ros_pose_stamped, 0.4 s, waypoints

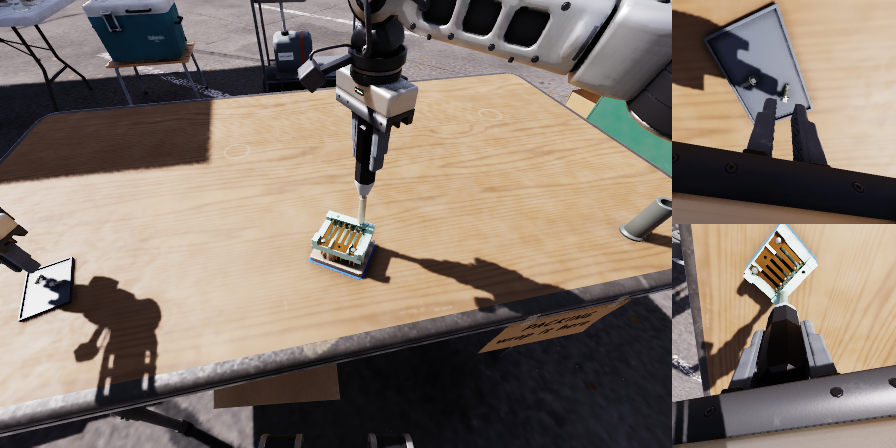R 494 -51 229, -1 0 -100, 83 55 -1, 33. L 409 576 49, -1 -1 -100, 10 99 -1, 17. Base. Head 0 49. Camera 117 0 498, 66 0 -75, 0 -100 0
right_pose: {position: {x: 0.4944, y: -0.0509, z: 0.2285}, orientation: {x: -0.472, y: -0.882, z: 0.003, w: 0.001}}
right_gripper: {position: 0.0335}
left_pose: {position: {x: 0.4092, y: 0.5757, z: 0.0489}, orientation: {x: -0.051, y: -0.999, z: 0.004, w: 0.006}}
left_gripper: {position: 0.0170}
base: {forward: 0.0000, left: 0.0000, turn_left: 0.000}
head: {pan: -0.003, tilt: 0.855}

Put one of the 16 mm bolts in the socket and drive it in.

right_pose: {position: {x: 0.4945, y: -0.0512, z: 0.2254}, orientation: {x: -0.472, y: -0.882, z: 0.004, w: 0.000}}
right_gripper: {position: 0.0000}
left_pose: {position: {x: 0.4094, y: 0.5755, z: 0.0489}, orientation: {x: -0.051, y: -0.999, z: 0.004, w: 0.006}}
